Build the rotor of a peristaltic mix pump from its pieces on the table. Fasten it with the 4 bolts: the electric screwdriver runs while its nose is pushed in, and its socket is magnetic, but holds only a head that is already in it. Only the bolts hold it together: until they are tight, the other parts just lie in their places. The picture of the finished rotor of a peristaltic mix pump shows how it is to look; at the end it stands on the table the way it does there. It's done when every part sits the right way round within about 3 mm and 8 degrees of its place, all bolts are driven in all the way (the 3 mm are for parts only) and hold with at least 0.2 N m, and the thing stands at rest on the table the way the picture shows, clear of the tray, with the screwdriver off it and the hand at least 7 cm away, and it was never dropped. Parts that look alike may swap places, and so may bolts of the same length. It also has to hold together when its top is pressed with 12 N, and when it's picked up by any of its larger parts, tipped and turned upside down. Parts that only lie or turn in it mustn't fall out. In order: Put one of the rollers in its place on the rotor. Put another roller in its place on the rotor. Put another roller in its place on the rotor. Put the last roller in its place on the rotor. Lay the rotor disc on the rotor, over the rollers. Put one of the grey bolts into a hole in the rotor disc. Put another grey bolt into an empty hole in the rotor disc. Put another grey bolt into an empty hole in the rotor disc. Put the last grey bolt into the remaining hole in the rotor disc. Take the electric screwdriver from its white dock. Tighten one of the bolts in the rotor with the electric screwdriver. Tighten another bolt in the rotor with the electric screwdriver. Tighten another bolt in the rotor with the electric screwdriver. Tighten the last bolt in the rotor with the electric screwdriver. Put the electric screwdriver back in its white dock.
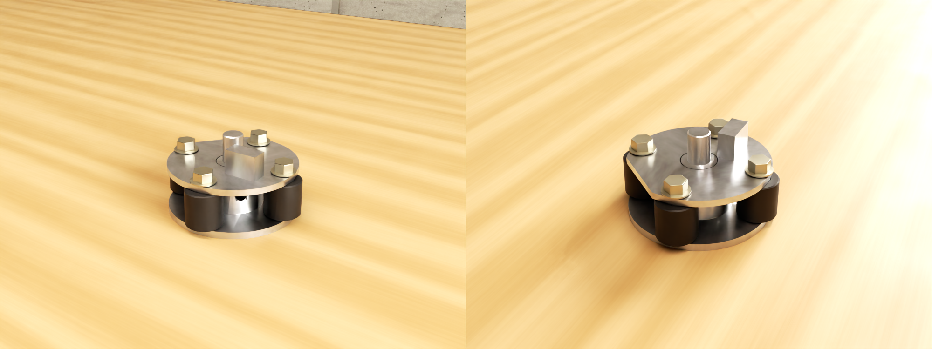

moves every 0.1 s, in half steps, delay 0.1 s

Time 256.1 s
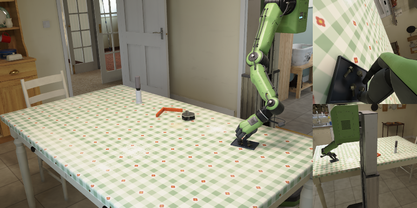C519 R593668599477585547411501454009t515530624i515564625m506543574r490540566e622583649

hold
hold
hold
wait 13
R499500501500498500500
R499500504500496500500
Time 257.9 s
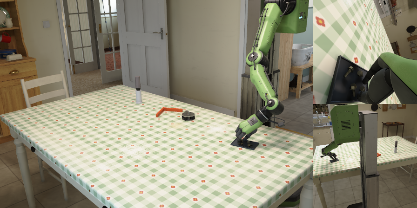C519 R593668599477586546411500454009t515530624i515564625m506543574r490540566e622583649

R497498506501494501500
R496496499
R494494494
R497496494501500501500
R499498499
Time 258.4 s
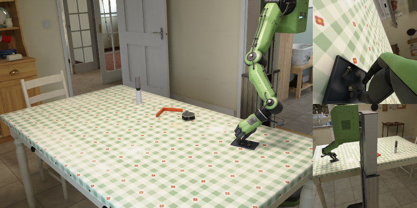C519 R592667599475585546412500452009t515530624i515564625m506543574r490540566e620583650

R500498500
R503500500500500500500
R506504500499500499500
R507506501
R504504501497500500500
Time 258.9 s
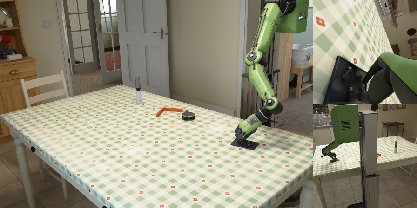C519 R592667598475585546412501452009t515530624i515564625m506543574r490540566e621583649

hold
hold
R500500500500500500500
hold
hold
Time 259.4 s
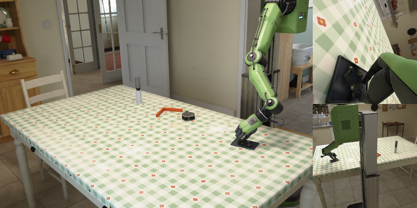C519 R593668598476586545412500452009t515530624i515564625m506543574r490540566e621583650

hold
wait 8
R499500501501504501500
R497500503504510501500
R497500503504510501500
R496496499
